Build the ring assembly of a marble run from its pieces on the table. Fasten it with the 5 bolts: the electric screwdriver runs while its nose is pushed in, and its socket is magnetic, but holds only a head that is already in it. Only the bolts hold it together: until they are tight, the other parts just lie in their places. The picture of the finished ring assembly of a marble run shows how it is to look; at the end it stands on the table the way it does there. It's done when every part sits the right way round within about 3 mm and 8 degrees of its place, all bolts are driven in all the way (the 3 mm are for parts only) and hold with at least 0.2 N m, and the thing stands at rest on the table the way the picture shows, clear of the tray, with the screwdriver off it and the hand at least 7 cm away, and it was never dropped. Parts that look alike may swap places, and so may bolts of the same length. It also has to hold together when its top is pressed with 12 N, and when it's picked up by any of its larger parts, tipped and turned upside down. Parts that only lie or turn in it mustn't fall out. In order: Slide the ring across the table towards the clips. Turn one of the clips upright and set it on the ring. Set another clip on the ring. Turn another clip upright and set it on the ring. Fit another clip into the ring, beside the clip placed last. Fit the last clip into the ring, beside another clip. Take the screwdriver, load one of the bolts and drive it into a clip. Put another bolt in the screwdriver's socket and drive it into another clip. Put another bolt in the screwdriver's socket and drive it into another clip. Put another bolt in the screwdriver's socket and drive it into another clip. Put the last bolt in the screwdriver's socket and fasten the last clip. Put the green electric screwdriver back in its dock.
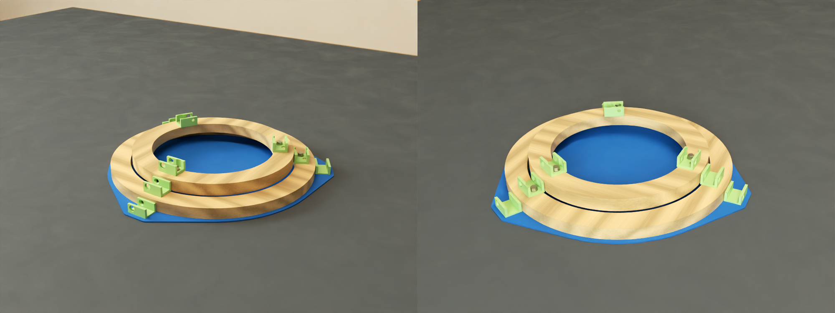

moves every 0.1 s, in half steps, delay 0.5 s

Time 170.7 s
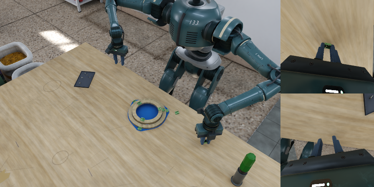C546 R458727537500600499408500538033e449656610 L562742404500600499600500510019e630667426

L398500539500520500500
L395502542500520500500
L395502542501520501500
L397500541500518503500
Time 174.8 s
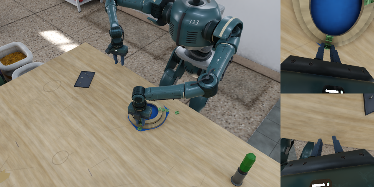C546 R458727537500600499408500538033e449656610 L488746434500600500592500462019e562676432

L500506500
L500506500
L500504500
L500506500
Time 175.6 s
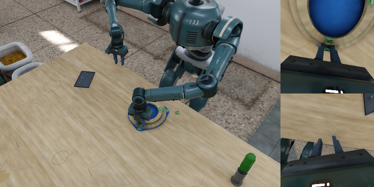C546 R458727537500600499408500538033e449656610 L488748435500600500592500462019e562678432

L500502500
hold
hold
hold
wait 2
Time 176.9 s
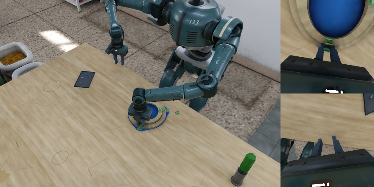C546 R458727537500600499408500538033e449656610 L488749435500600500592500462019e562678432

hold
hold
hold
hold
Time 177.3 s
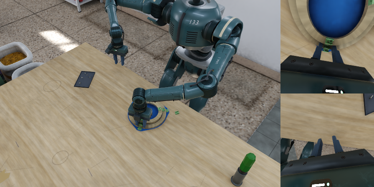C546 R458727537500600499408500538033e449656610 L488749435500600500592500462030e562678432

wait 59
L500498500
L500494500
L503486500
L507476502500498500500
L521468508500492500504
L542462517500484500500
L565464525501476501500
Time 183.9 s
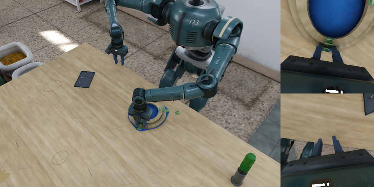C546 R458727537500600499408500538033e449656610 L488749435500600500592500462030e562678432

L586470533500470500500
L597480540500464500500
L601490541501462499500
L604500542501462499500
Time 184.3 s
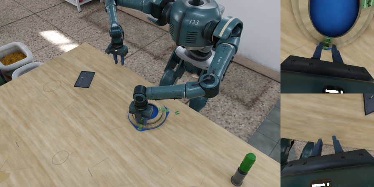C546 R458727537500600499408500538033e449656610 L491743436500600500594500465034e567675429

L604508542501464499503
L598518541501464499500
L588526536501468499496
L569532530501476499500e549508502
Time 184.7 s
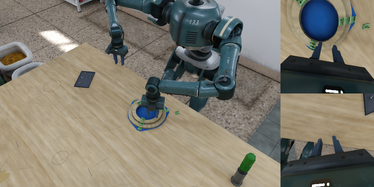C546 R458727537500600499408500538033e449656610 L509738443499600500599501488034e584673422

L544530520501484499500
L522526510
L510520505
L501512501
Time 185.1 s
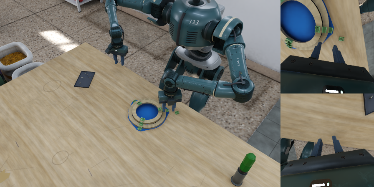C546 R458727537500600499408500538033e449656610 L530740451499600500599501514037e600675421

hold
L500502500
hold
hold
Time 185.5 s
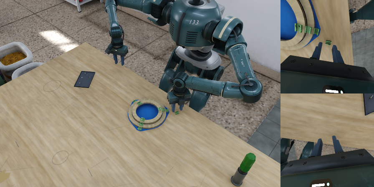C546 R458727537500600499408500538033e449656610 L539745455499600500597501523033e604677421

hold
hold
hold
hold
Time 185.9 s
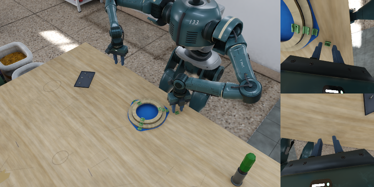C546 R458727537500600499408500538033e449656610 L539747455500600500597500523033e604677422

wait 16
L500504500
L500508497499498499500
L500512497
L500512497500500500500
L501512499
L501512499
L501512499
L501510499
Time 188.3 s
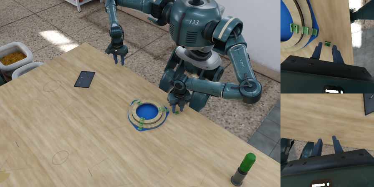C546 R458727537500600499408500538033e449656610 L539748455500600500597500524033e604678422

L501508499
L500506500
L500506500
L500506500
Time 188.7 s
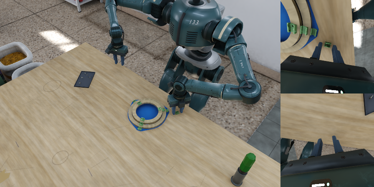C546 R458727537500600499408500538033e449656610 L539750455500600500597500523033e604679422

hold
L500500500
hold
hold
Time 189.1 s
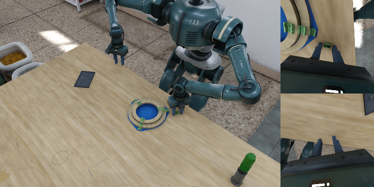C546 R458727537500600499408500538033e449656610 L539752454500600500597500523033e604679422

hold
hold
hold
hold
hold
L500498500500500500467
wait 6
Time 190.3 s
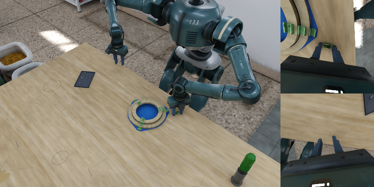C546 R458727537500600499408500538033e449656610 L539752454500600500597500523027e604679422

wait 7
L500498500
L500494500
L499488501500502500500
L497478505500506500500
L492470515500516500500
L484466530500534500500
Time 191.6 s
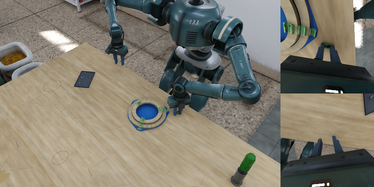C546 R458727537500600499408500538033e449656610 L539752454500600500597500523019e604679422

L473466548500554500500
L462466563500572500500
L458468570500584500500e413488505
L454474565500586500500
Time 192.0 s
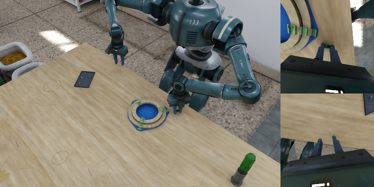C546 R458727537500600499408500538033e449656610 L538747456500600500598500518019e603678422

L450482555500588500500
L445488543500586500500
L443494535500588500500
L439496528501588501500e435484523
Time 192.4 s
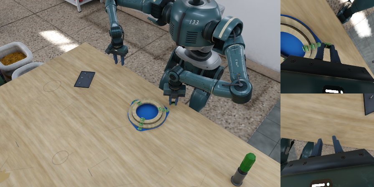C546 R458727537500600499408500538033e449656610 L531740468500600500596500470019e590676422

L438498523501588501500
L435500520500588500500
L434500513500586500500
L431498500501586501500
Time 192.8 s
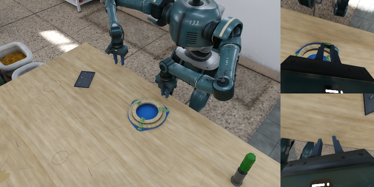C546 R458727537500600499408500538033e449657610 L520738478500600500560500420019e573674426

L426496488501588501500
L422496478501588501500
L423500477499584501500
L433506479499572501500
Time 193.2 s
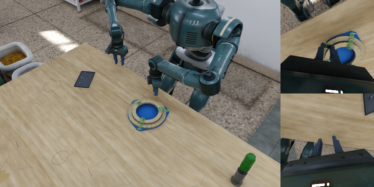C546 R458727537500600499408500538033e449657610 L506737482501600500501500400019e561671431

L450510483499556501500
L468516488501536501500
L485520495501518501500
L496516498500506500500
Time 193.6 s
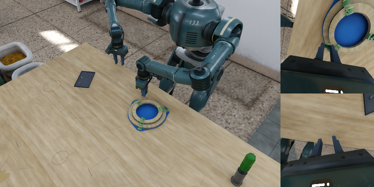C546 R458727537500600499408500538033e449657610 L490737479500600500442501418019e552670437

L499510499
hold
hold
hold
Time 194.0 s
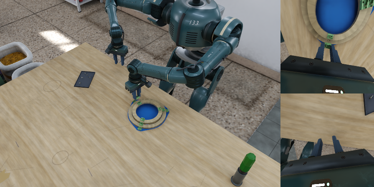C546 R458727537500600499408500538033e449657610 L483740477500600501421500438019e548671441

hold
hold
hold
hold
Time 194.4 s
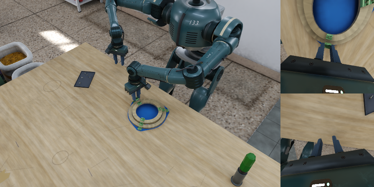C546 R458727537500600499408500538033e449657610 L483741477500600500421500438019e548672441

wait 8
L500502500
L499506501
L499510501
L500512500
L500512500
L500512500
L499512501
L500512500
L500510500
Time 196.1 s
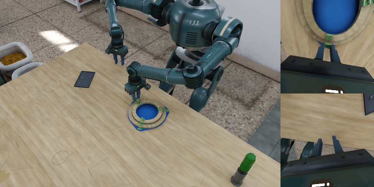C546 R458727537500600499408500538033e449657610 L483743477500600500421500439019e548673441

L500508497
L500508497
L501508499
L501506499
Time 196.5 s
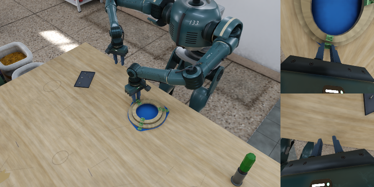C546 R458727537500600499408500538033e449657610 L483745477500600500421500438019e548674442

L501506499
hold
L500506500
L500506500
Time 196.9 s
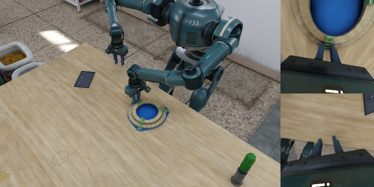C546 R458727537500600499408500538033e449657610 L483747476500600500421500438019e548675442

L500506500
L500508500
L500510500
L500512500
